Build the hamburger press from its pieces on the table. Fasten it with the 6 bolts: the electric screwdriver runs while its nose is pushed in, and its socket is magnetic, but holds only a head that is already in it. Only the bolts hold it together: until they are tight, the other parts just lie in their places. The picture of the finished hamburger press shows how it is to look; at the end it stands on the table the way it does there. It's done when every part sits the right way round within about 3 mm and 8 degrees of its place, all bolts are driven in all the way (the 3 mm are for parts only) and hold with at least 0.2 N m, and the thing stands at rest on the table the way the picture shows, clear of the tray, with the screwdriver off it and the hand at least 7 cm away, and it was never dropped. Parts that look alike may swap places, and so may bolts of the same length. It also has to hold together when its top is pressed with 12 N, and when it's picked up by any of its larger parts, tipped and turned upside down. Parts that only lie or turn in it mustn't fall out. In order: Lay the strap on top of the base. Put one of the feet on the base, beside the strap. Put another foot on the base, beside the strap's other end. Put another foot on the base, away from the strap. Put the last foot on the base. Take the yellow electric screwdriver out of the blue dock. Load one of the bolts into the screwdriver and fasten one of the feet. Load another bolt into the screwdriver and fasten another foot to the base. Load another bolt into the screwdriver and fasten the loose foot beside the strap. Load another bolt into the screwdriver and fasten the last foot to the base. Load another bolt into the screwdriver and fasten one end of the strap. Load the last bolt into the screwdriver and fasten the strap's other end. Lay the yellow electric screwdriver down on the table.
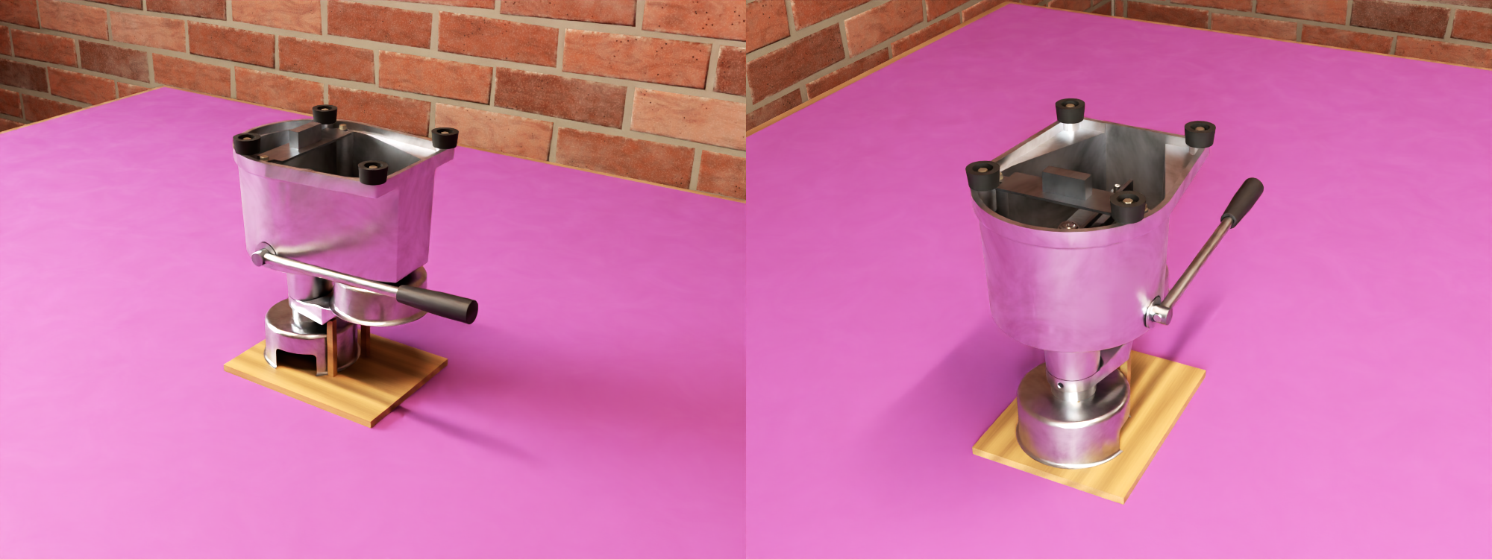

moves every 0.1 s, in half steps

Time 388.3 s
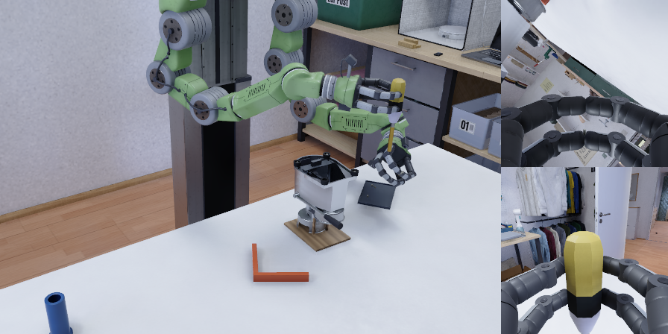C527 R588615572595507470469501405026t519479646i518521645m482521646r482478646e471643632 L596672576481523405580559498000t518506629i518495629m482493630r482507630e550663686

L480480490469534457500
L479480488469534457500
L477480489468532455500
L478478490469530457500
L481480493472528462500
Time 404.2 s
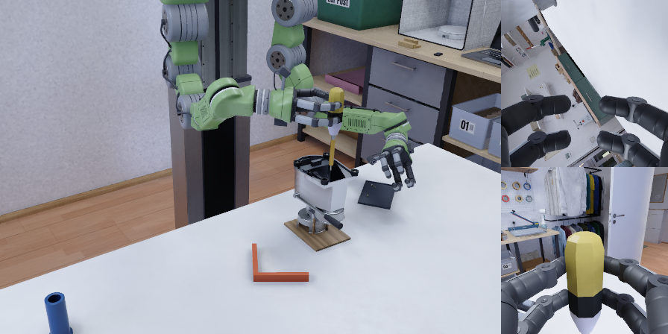C527 R546614547599506490490500401026t518479645i518521646m482521646r482479645e462643620 L601678582484528405550585517024t518520631i518480631m482480630r482520631e550661688

R479520492501500502500 L516514517529466544500e485500509
R490504498 L520506515528466542500
R496508502501500502500 L518518516529464544500
L517510514528462542500
R499498503 L514512516529460539500
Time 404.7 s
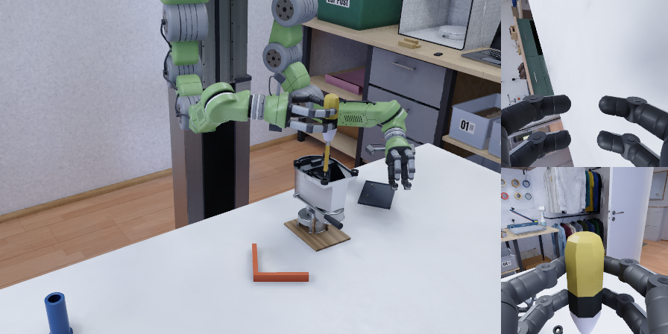C527 R544616546599507490490500401026t518479645i518521646m482521646r482479645e461644620 L606682585500549413504587549024t518520631i518480631m482480630r482520631e548660689

Rr500545472 L511510519528458538500e497478497
L509512520526456537500
L508512523526456537500
L505512526525454535500
L504508527524452533500
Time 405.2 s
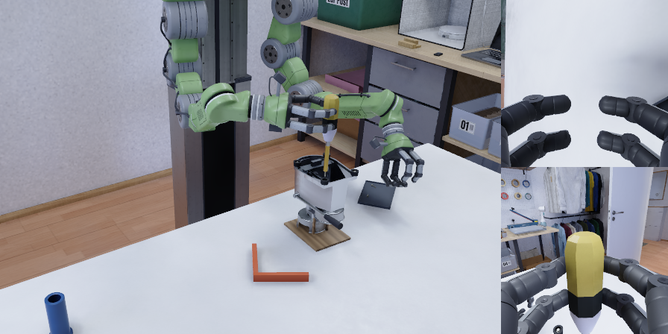C527 R544616546599507490490500401026t518479645i518521646m482521646r482479645e461643620 L609685591513569429456568559024t518520631i518480631m482480630r482520631e546655689

L500508529523452531500e499476494
Re501502497 L497510532521450532500
Rm500453470 L495508533521448530500e499476494
Re500508496 L493512536520446528500
L492508535517446527500
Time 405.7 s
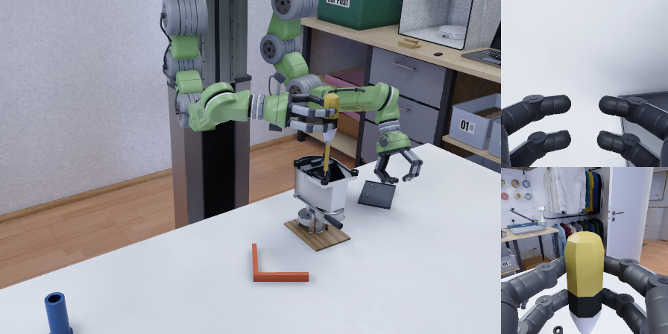C527 R544616546599507490490500401026t518479645i518521645m482521646r482479645e461642620 L609689600519585451417541539024t518520631i518480631m482480630r482520631e546650687

L488514541517446527500e501480493
Rt500532484e501498497 L487510539517446527500
L488514541516446526500
L486518542516444526500e505480491
Re501498497 L488512541515444524500
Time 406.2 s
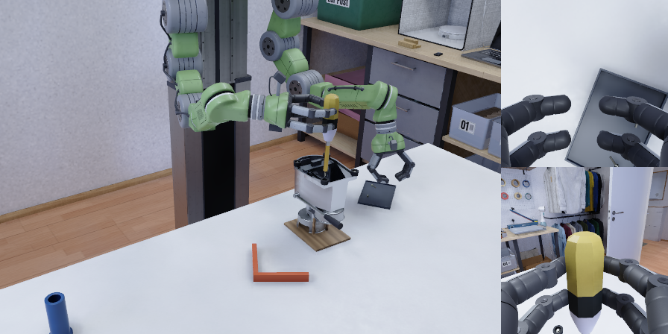C527 R544616546599507490490500401026t518479645i518521646m482521646r482479645e461642620 L606693611517595474401516496024t518520631i518480631m482480630r482520631e546646686

L488514541515444524500
L489520543517444523500
L490516540516444521500
L490516540516444519500
L491514537515450517500
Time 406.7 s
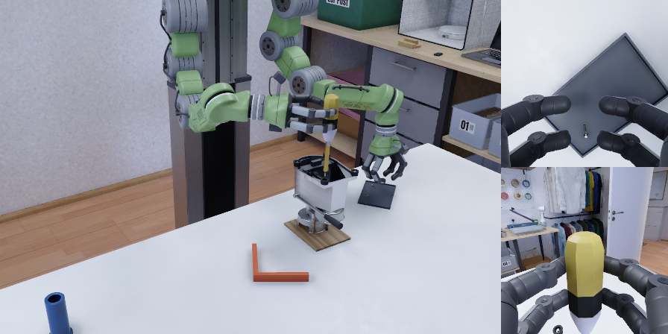C527 R544616546599507490490500401026t518479645i518521646m482521646r482479645e461643620 L603698622506600493414502450024t518520631i518480631m482480630r482520631e548642684

L493510532513458514500
L495506522509470509500
L498502514504482505500
hold
L497500503501498502500
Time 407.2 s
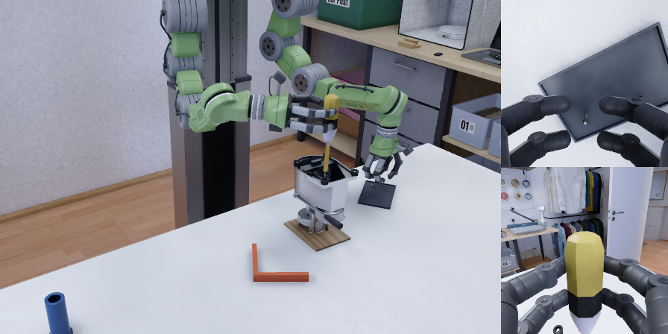C527 R544616546599507490490500401026t518479645i518521646m482521646r482479645e461643620 L602699626501600500425500434024t518520631i518480631m482480630r482520631e550640684

hold
hold
hold
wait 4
R499502503
R499510503
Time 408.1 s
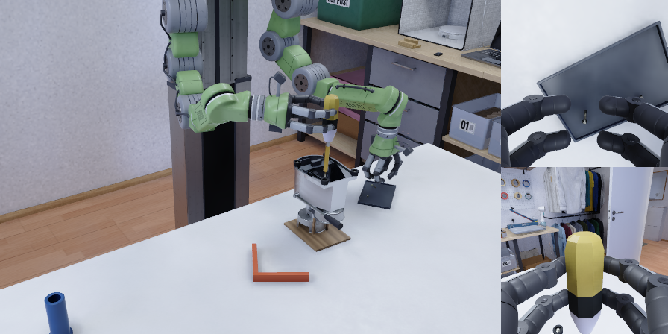C527 R544617546599507490490500401026t518479645i518521646m482521646r482479645e461643620 L602700626500600500425500434024t518520631i518480631m482480630r482520631e550640683

R499512503
R499510503
R499506503
R499506503
R501506502
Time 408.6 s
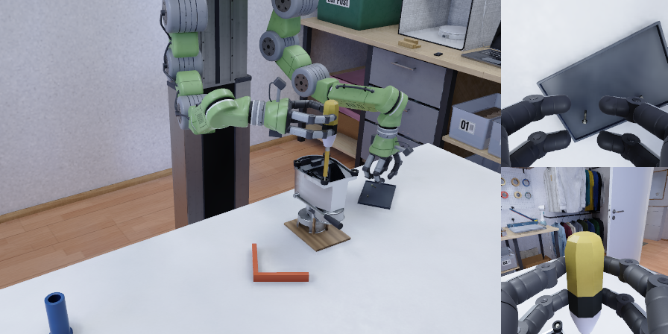C527 R544620546599507490490500401026t518479645i518521646m482521646r482479645e460644621 L602700626500600500425500434024t518520631i518480631m482480630r482520631e550640683

R500506500
R501504502
hold
R498498505
R498498505
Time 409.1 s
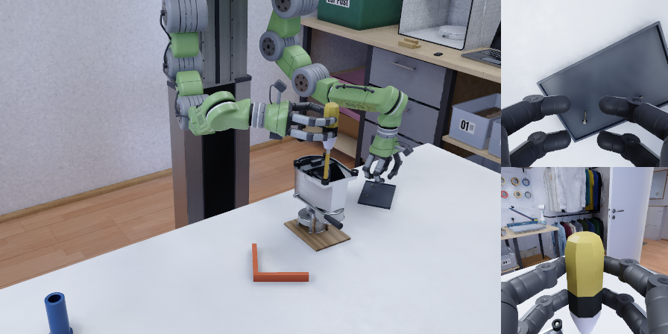C527 R544621546599507490490500401026t518479645i518521645m482521646r482479645e460644622 L602700626500600500425500434024t518520631i518480631m482480630r482520631e550640683

R497498503
R497498503
R496498502
R496500502
R497500499
hold
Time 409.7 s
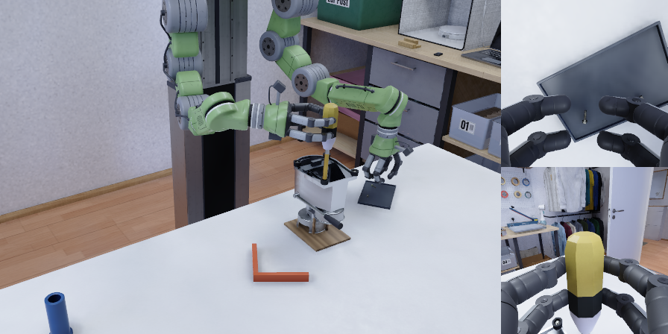C527 R544622546599507490490500401026t518479645i518521646m482521646r482479645e460645622 L602700626500600500425500434024t518520631i518480631m482480630r482520631e550640683

R500498500
R501498502
hold
R501498502
R499500503
hold
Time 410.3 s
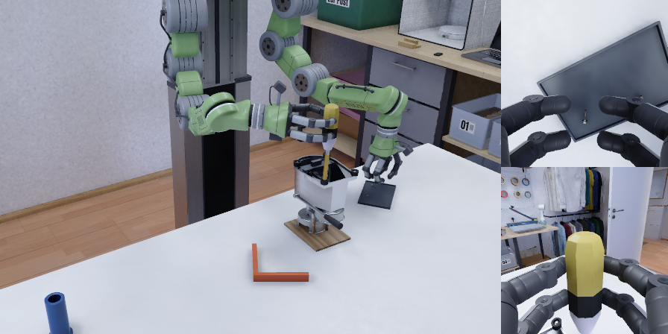C527 R544622546599507490490501401026t519479645i518521646m482521646r482479645e460645622 L602700626500600500425500434024t518520631i518480631m482480630r482520631e550640683

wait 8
Ri501455472
R499498503
hold
R499500503
R501504502
R501508502
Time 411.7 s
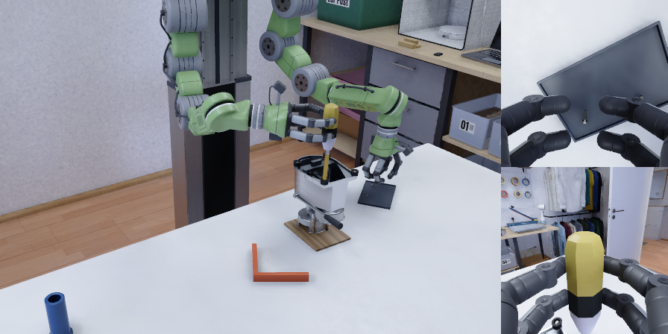C527 R544622546599507490490500401026t519479645i518521645m482521646r482479645e460645622 L602700626500600500425500434024t518520631i518480631m482480630r482520631e550640683

R500510500
R500508500
R503508501
R502506504
Ri501455472r501545472
